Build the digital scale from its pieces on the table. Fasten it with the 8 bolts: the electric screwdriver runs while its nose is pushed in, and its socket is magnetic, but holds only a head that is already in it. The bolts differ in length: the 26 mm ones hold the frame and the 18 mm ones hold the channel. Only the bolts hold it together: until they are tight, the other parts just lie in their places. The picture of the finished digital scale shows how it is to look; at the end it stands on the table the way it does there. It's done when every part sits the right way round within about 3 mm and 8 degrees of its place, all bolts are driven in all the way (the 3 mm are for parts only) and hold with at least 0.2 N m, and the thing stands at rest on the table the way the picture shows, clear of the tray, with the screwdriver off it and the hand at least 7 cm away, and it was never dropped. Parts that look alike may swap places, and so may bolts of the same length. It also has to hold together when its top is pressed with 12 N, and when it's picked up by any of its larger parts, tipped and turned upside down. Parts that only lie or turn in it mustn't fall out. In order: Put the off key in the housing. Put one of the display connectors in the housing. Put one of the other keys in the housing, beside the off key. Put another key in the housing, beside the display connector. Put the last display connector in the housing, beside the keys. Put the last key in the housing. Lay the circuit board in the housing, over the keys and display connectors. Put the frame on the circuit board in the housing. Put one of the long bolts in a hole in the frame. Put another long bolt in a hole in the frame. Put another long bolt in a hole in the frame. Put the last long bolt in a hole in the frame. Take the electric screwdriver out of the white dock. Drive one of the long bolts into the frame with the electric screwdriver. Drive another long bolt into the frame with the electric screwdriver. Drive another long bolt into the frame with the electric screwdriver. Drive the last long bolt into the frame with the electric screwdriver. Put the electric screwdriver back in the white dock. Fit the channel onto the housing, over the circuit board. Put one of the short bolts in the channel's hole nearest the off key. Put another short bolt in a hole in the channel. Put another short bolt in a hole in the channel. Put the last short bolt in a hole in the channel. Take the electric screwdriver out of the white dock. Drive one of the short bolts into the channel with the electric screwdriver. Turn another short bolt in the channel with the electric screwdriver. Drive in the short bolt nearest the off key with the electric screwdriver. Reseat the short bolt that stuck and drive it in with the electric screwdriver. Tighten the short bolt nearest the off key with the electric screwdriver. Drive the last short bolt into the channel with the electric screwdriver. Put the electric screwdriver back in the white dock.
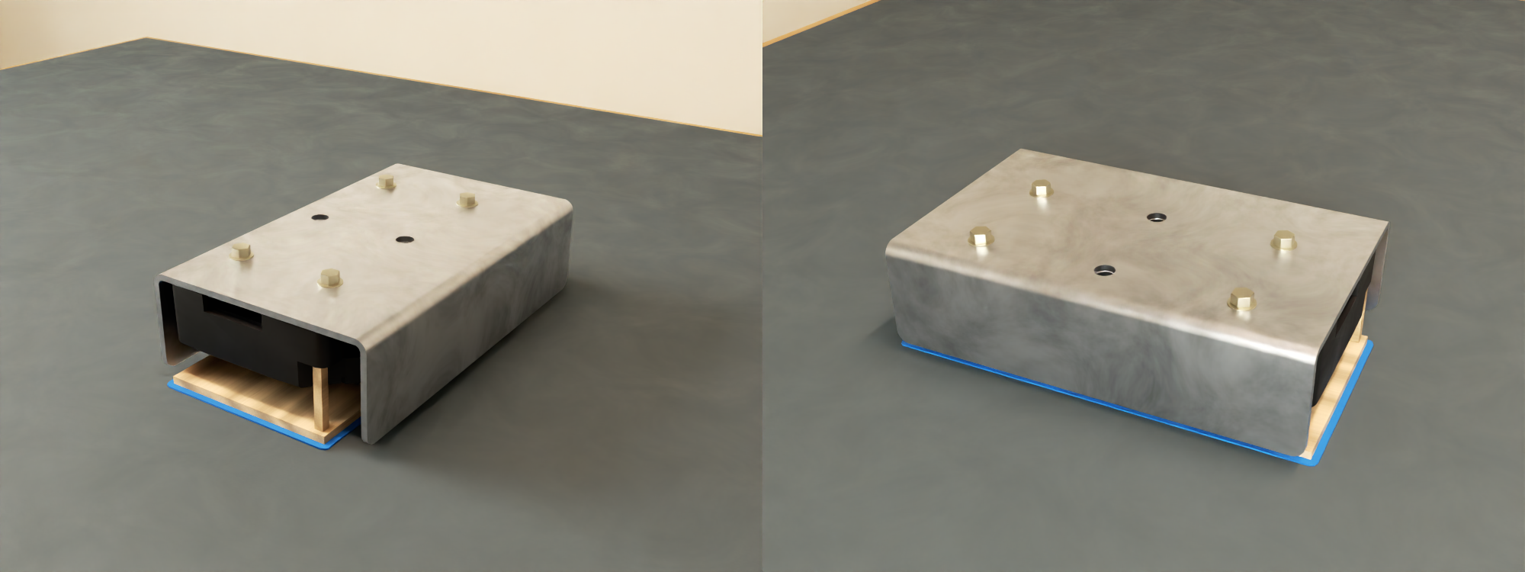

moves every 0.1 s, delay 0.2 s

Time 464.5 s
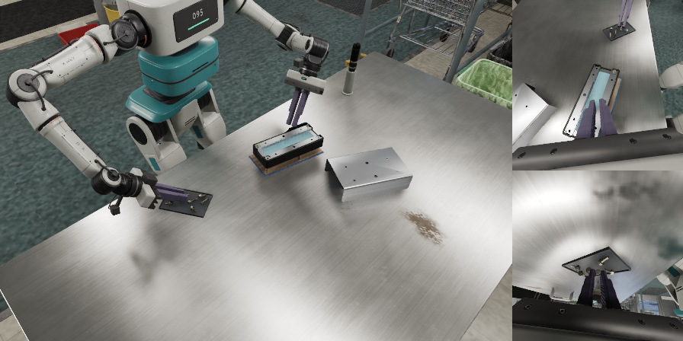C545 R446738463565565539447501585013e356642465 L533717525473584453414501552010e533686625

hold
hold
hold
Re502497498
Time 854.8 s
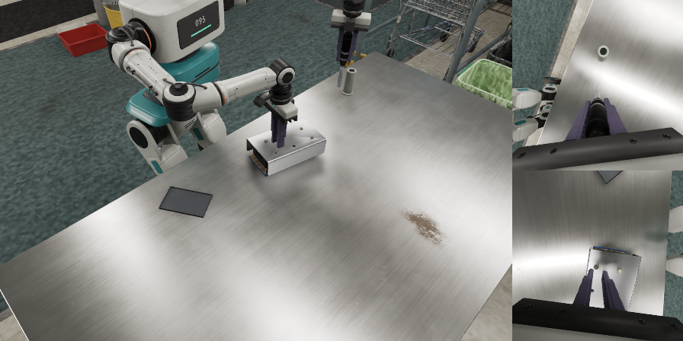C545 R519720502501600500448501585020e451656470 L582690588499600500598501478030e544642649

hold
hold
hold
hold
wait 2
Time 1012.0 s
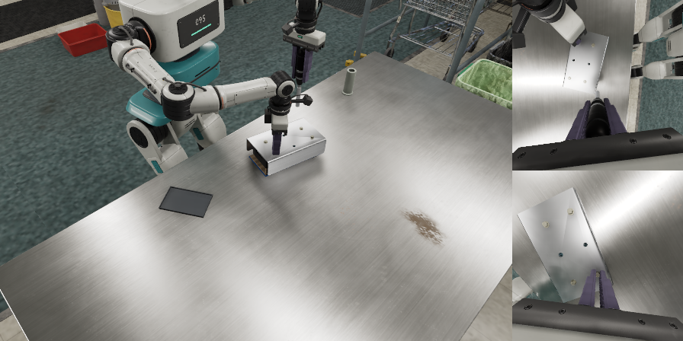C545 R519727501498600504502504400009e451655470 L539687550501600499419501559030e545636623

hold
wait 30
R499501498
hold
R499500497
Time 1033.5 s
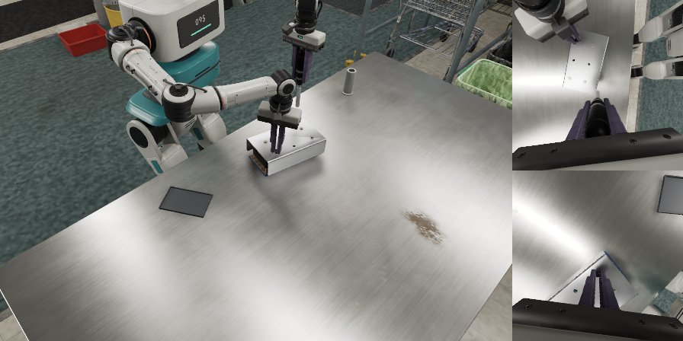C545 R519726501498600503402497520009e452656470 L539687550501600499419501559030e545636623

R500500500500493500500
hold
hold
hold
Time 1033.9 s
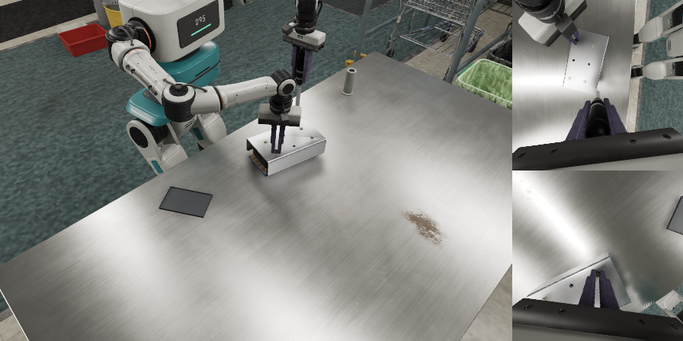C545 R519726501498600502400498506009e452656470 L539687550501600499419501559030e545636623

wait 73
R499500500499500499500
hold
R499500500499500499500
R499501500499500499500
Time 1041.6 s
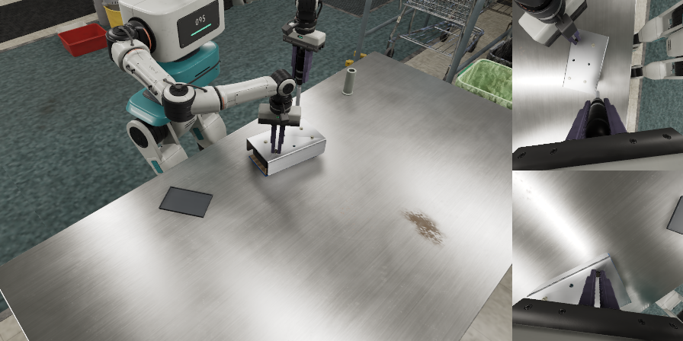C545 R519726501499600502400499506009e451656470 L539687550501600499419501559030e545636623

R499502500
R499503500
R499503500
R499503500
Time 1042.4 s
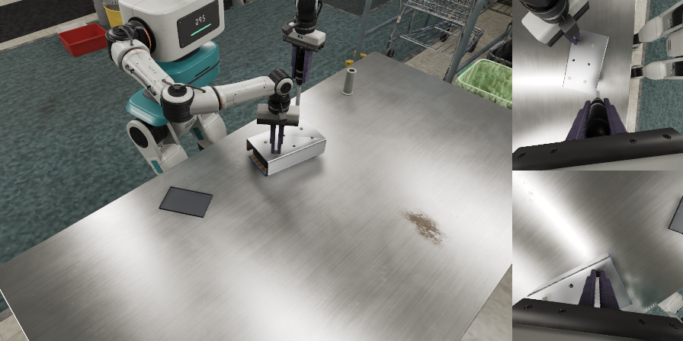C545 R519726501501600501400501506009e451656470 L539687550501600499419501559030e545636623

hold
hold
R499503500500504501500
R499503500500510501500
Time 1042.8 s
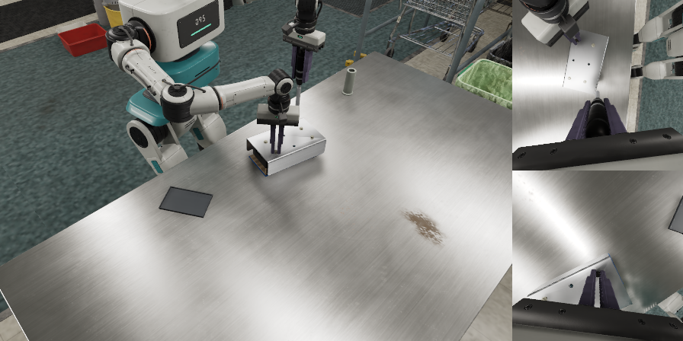C545 R519726501501600501400501506009e451656470 L539687550501600499419501559030e545636623

R499503500500518500500
R500503500500526500500
R500503500500530500500
R500503500500531500500
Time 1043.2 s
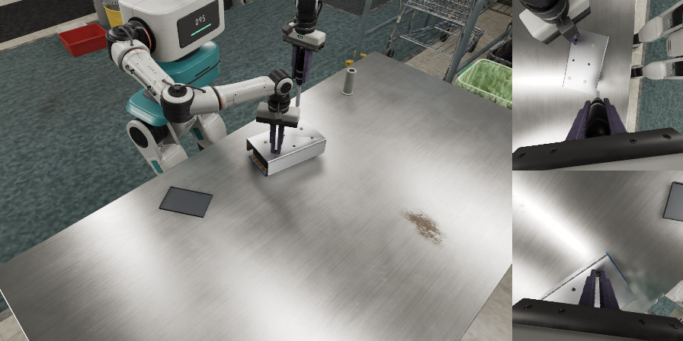C545 R519726501501600500405501532009e451657470 L539687550501600499419501559030e545636623

R500503500500532500500
R500503500500532500500
R500503500500531500500
R500503500500531500500
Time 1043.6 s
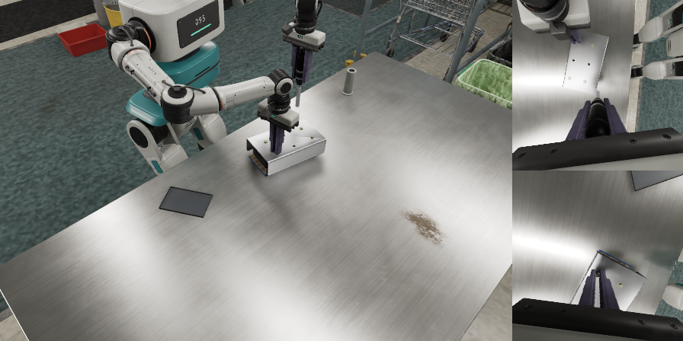C545 R519726501501600500431501572009e451657470 L539687550501600499419501559030e545636623

R500503500500532500500
R500503500500532500500
R500503500500531499500
R500503500500531499500
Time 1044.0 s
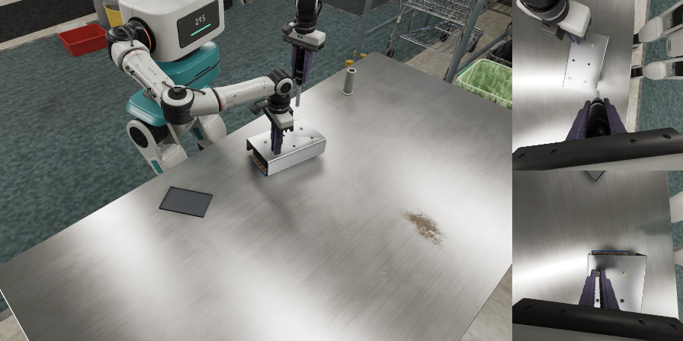C545 R519726501500600500471500596009e451658470 L539687550501600499419501559030e545636623

R501503500500531500500
R501503500500532500500
R501503500500532500500
R501503500500531499500
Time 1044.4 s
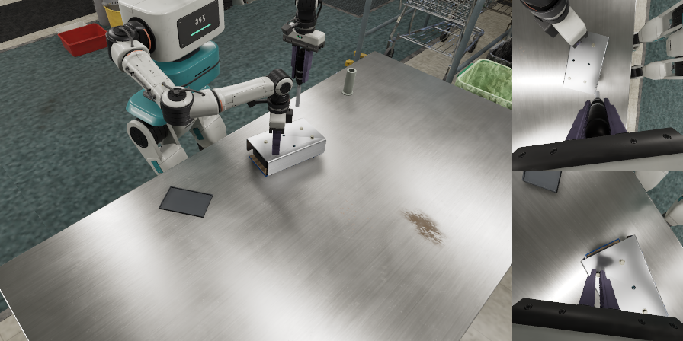C545 R519726501500600499518501598009e451659470 L539687550501600499419501559030e545636623

R500503500500531499500
R500503500500532499500
R500503500500532500500
R500503500500531500500
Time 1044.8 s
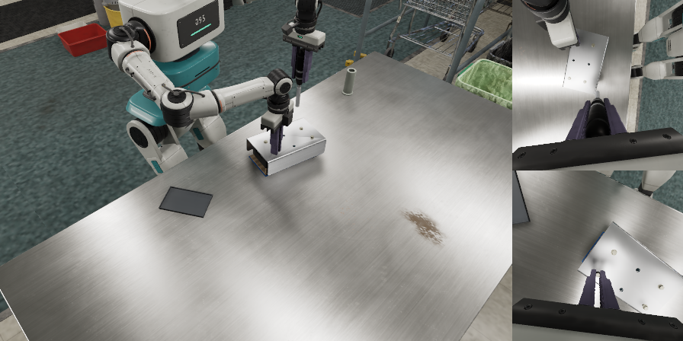C545 R519726501501600499562500579009e450660470 L539687550501600499419501559030e545636623

R500503500500531500500
R500503500500531500500
R500503500500532500500
R500503500499532500500
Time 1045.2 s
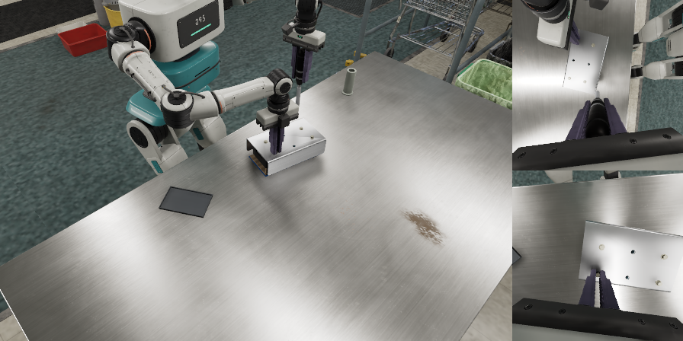C545 R520726501500600499591500542009e450662470 L539687550501600499419501559030e545636623

R500503500499531500500
R500503500500531500500
R500503500500531500500
R500503500500531500500
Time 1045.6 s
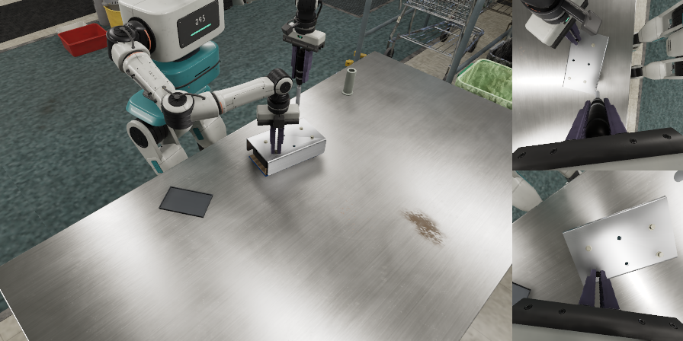C545 R520726501500600499600500496009e450663471 L539687550501600499419501559030e545636623

R500503500500528500500
R500503500500521500500
R500503500500513500500
hold
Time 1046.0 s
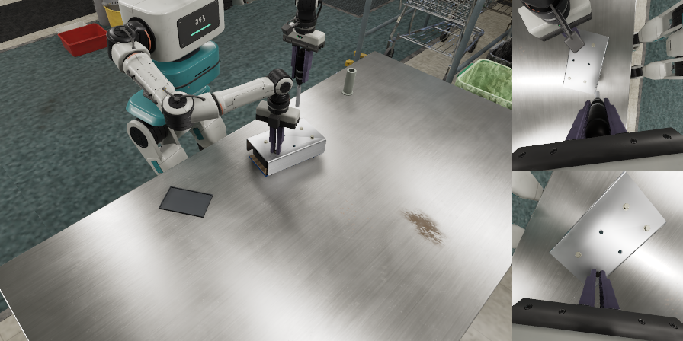C545 R520726501499600500590500457009e450664471 L539687550501600499419501559030e545636623

hold
hold
hold
hold
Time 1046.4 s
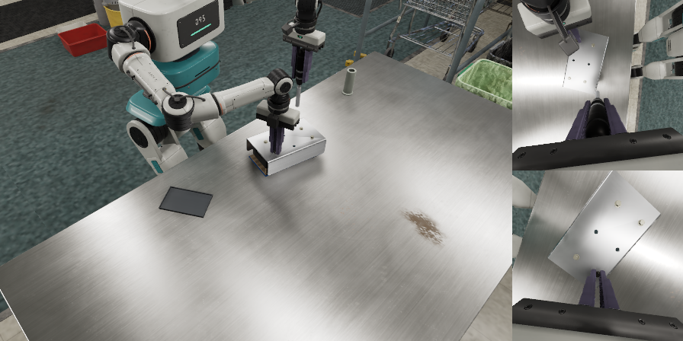C545 R520726501499600500588500453009e450664471 L539687550501600499419501559030e545636623

hold
hold
hold
hold
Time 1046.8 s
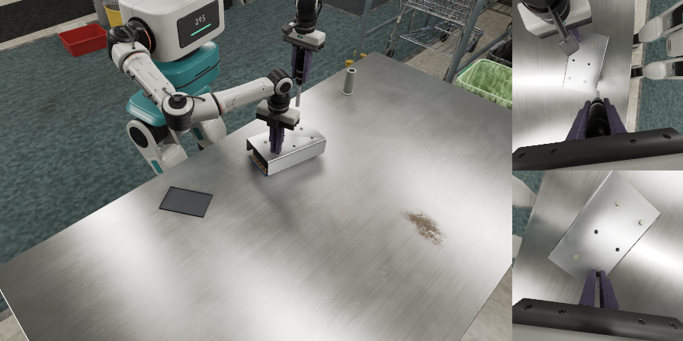C545 R520726501499600500588500453009e450664471 L539687550501600499419501559030e545636623

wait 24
R500501500
R500500500500500500515
R500500500500500500512
hold
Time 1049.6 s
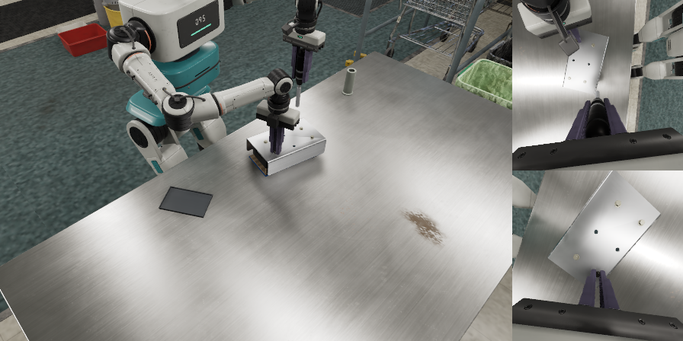C545 R520726501499600500588500453009e450664471 L539687550501600499419501559030e545636623

hold
hold
hold
hold
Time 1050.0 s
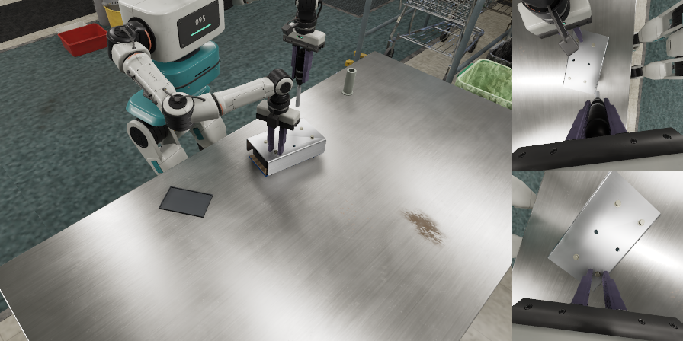C545 R520726501499600500588500453021e450664471 L539687550501600499419501559030e545636623

hold
R500500500500499500500
R500500500500492500500
R500499500500483500500
R500499500500472500500
R500500500500463500500
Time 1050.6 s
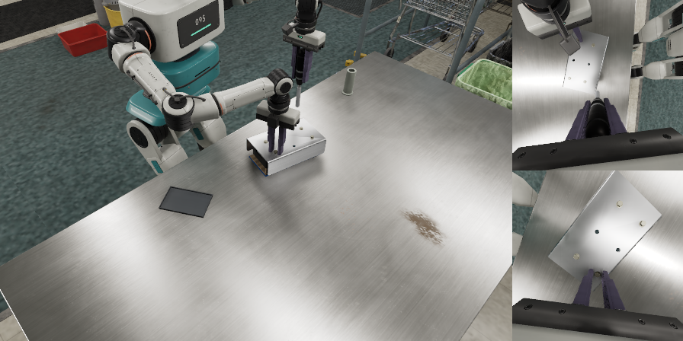C545 R520726501499600500592500461021e450664471 L539687550501600499419501559030e545636623

R500500500500459500500
R500500500500458499500
R500500500500458499500
R500500500500458500500
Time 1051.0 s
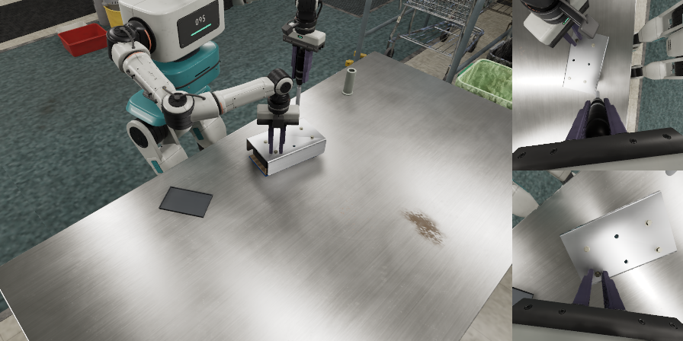C545 R520726501500600499599500516021e450662471 L539687550501600499419501559030e545636623

R500500500500458500500
R500500500500458500500
R500500500500459500500
R500499500500459500500
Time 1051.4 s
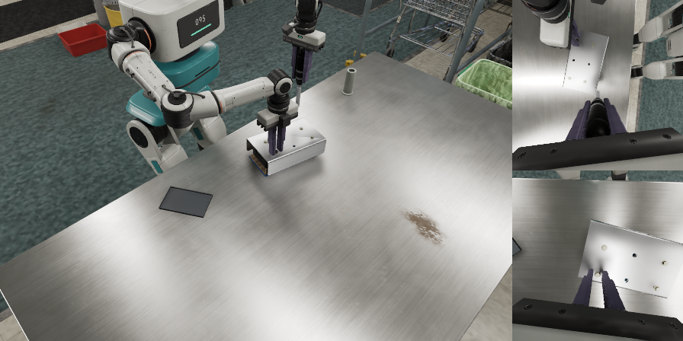C545 R519726501501600499569500573021e450661470 L539687550501600499419501559030e545636623

R500500500500458500500
R499500500500458500500
R500500500500458500500
R500500500500458500500
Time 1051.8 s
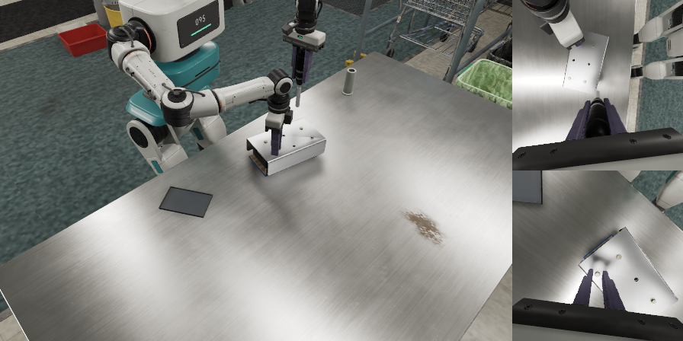C545 R519726502501600500512500599021e450659470 L539687550501600499419501559030e545636623

R500500500500458500500
R500500500500458500500
R500500500500459500500
R500500501500459500500
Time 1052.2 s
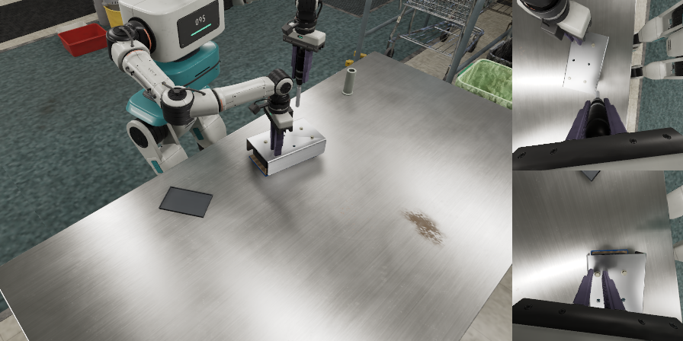C545 R519726501501600500450501586021e451658470 L539687550501600499419501559030e545636623

R499500500500458500500
R499500500500458500500
R500500500500458500500
R500500500500458500500
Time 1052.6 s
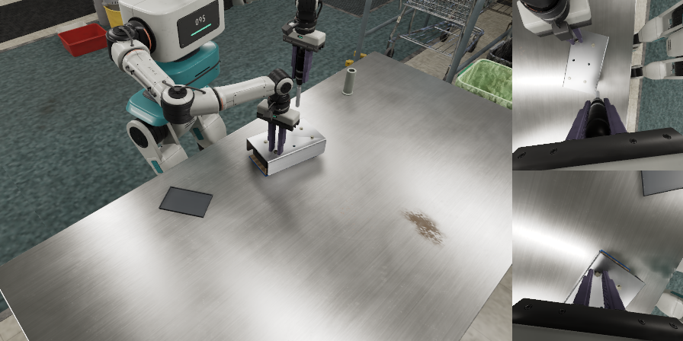C545 R519726501501600500408501539021e451657470 L539687550501600499419501559030e545636623

R500500500500458500500
R500500500500459501500
R500500500500467501500
R500500500500476500500
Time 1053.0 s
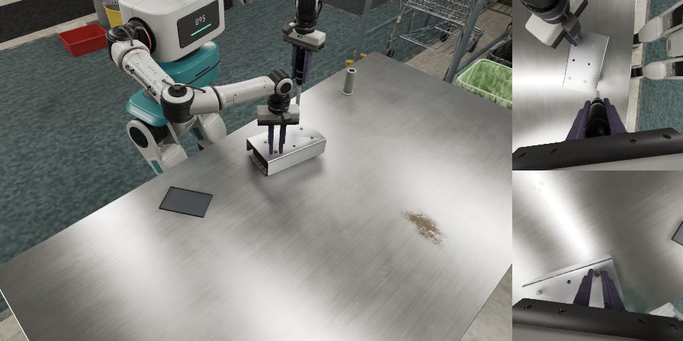C545 R519727501500600501403501476021e451656470 L539687550501600499419501559030e545636623

R500500500500486500500
R500500500500496500479
R500500500500500500500
hold
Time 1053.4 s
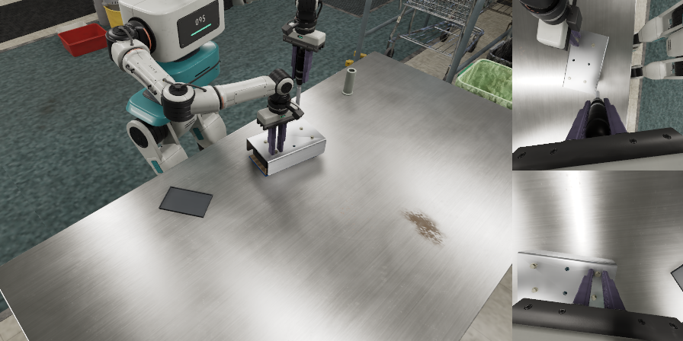C545 R519726501500600501415500447021e451656470 L539687550501600499419501559030e545636623

hold
hold
hold
hold
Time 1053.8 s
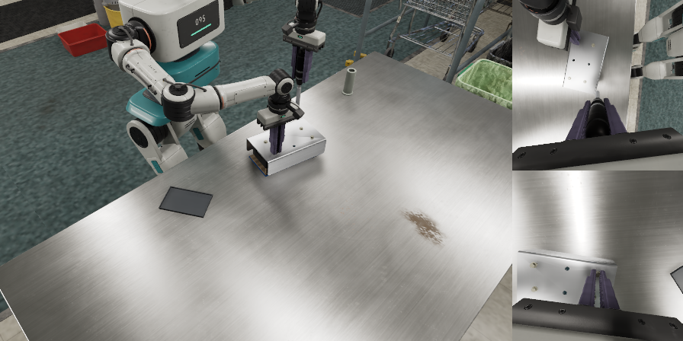C545 R519726501500600501415500447009e451656470 L539687550501600499419501559030e545636623

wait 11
R499500500500504500500
R499501500500511500500
R499501500500520500500
R499502500500528500500
R499502500500533500500
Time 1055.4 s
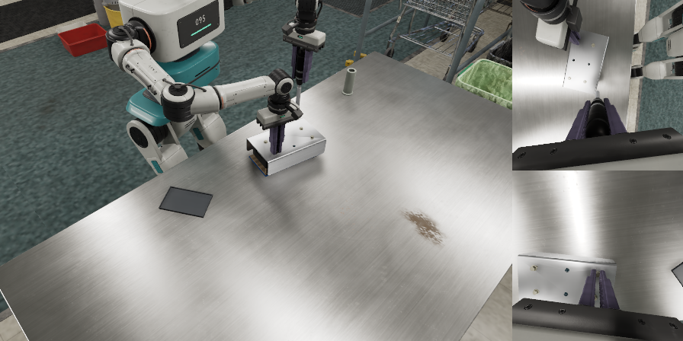C545 R519726501500600501409500458009e451656470 L539687550501600499419501559030e545636623

R500502500500535501500
R500503500500535501500
R500503500500535500500
R500503500500535499500
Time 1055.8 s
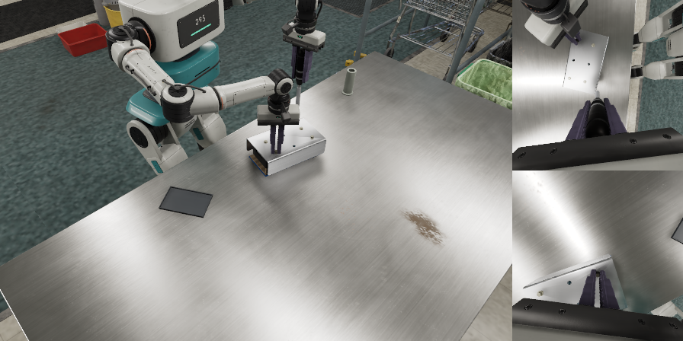C545 R519726501500600500400500507009e451657470 L539687550501600499419501559030e545636623

R500503500501535500500
R500503500501535500500
R500503500500535500500
R500502499500535500500
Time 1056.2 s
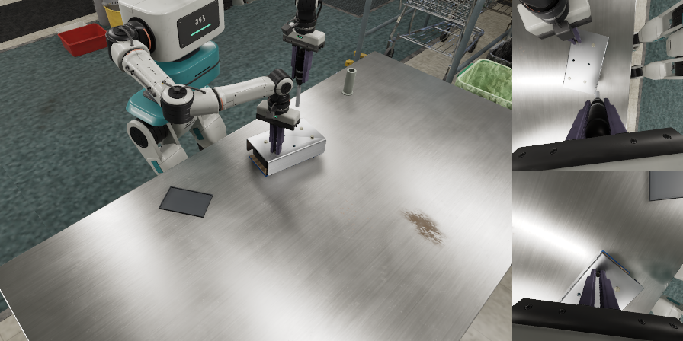C545 R519727501500600501418500557009e451658470 L539687550501600499419501559030e545636623

R500502499500535500500
R500502500500535499500
R500502499500535499500
R500502500500535500500
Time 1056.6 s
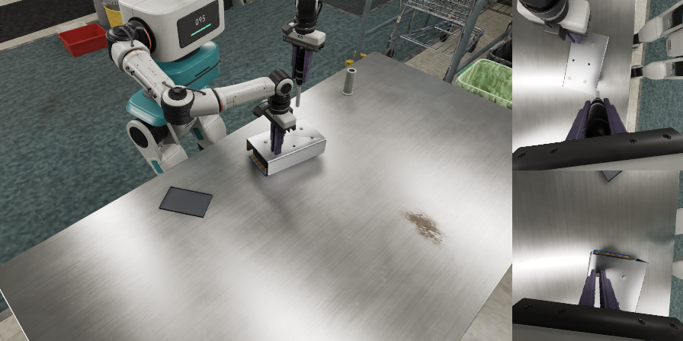C545 R519727502501600500459500591009e450659470 L539687550501600499419501559030e545636623

R500503500500535500500
R500503500500535500500
R499503500500535500500
R499503500500535499500
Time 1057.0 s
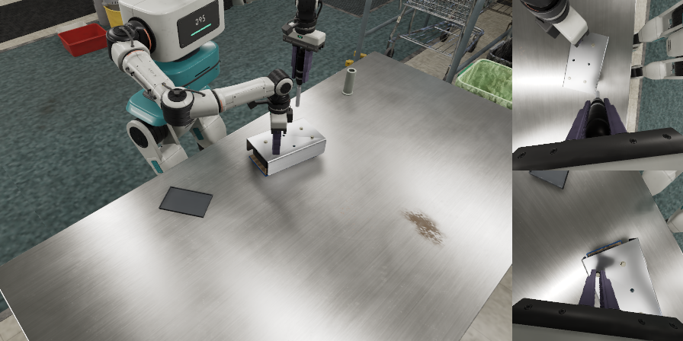C545 R519727501501600500511500599009e451660470 L539687550501600499419501559030e545636623

R500503499500535499500
R500503500500535500500
R500503500500535500500
R500503500500535500500
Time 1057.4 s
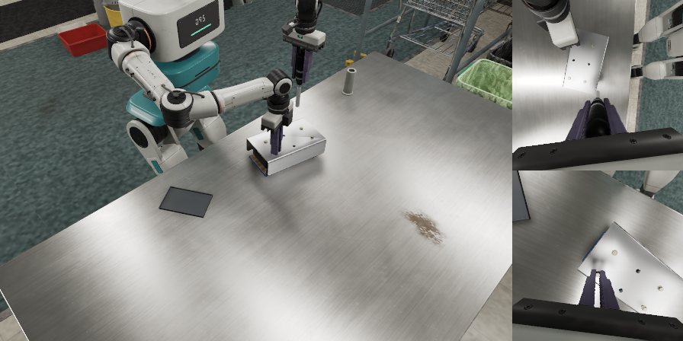C545 R519727501501600500560500580009e450661470 L539687550501600499419501559030e545636623

R500503500500535500500
R500503500500531500500
R500503500500524500500
R500503500500515500500
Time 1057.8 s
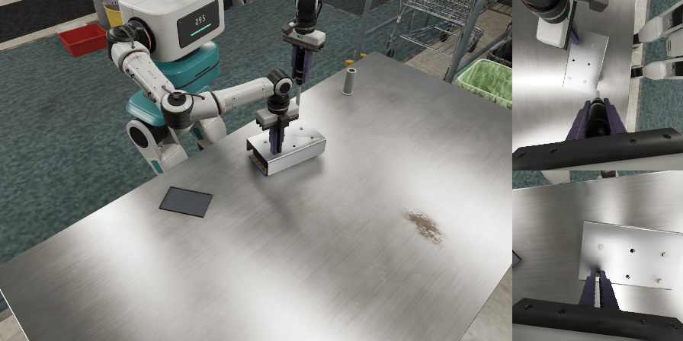C545 R520727501500600499592500538009e450663470 L539687550501600499419501559030e545636623

hold
R500503500500501500500
hold
hold
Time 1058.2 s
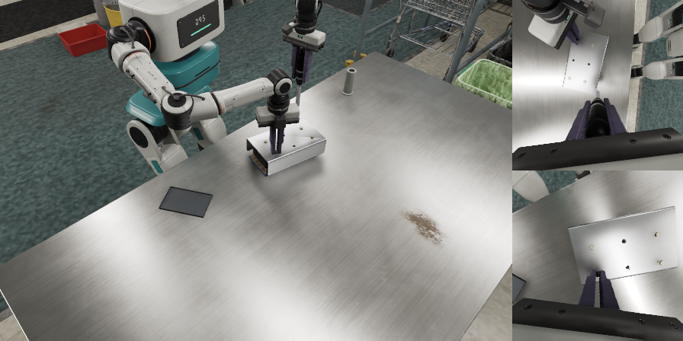C545 R520727501500600499598500521009e450663471 L539687550501600499419501559030e545636623

hold
hold
hold
hold
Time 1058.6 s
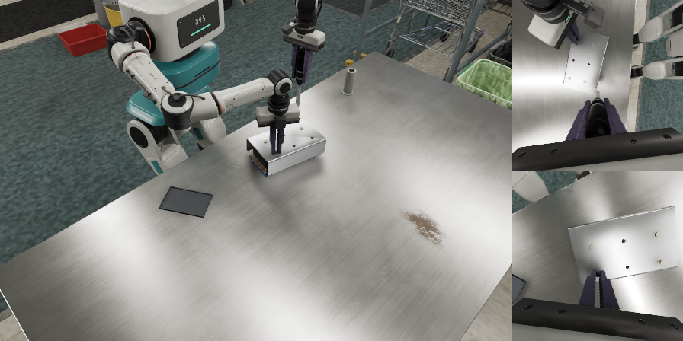C545 R520727501500600499598500520009e450663471 L539687550501600499419501559030e545636623

hold
hold
hold
hold
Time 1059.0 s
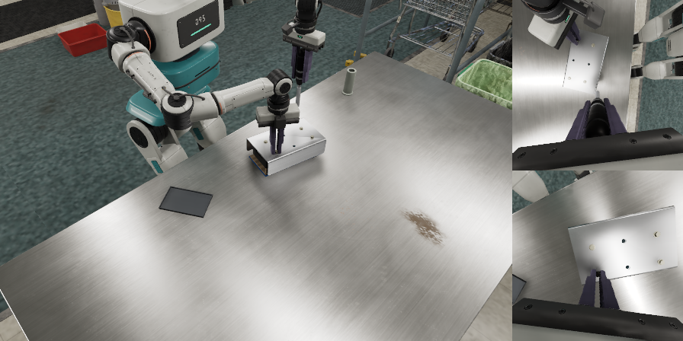C545 R520727501500600499598500520009e450663471 L539687550501600499419501559030e545636623

hold
hold
hold
hold
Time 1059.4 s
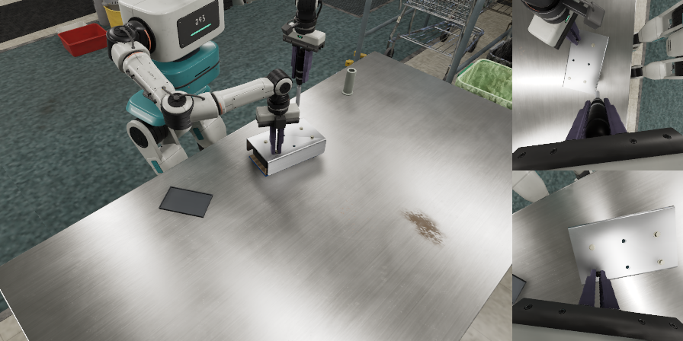C545 R520727501500600499598500520009e450663471 L539687550501600499419501559030e545636623

hold
hold
hold
hold
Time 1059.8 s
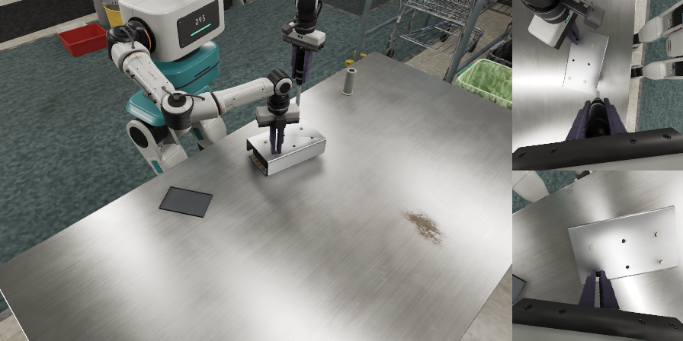C545 R520727501500600499598500520009e450663471 L539687550501600499419501559030e545636623

hold
hold
hold
hold
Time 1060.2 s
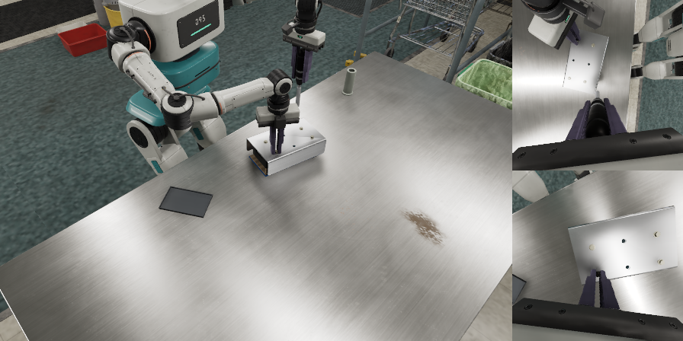C545 R520727501500600499598500520009e450663471 L539687550501600499419501559030e545636623

hold
hold
hold
hold
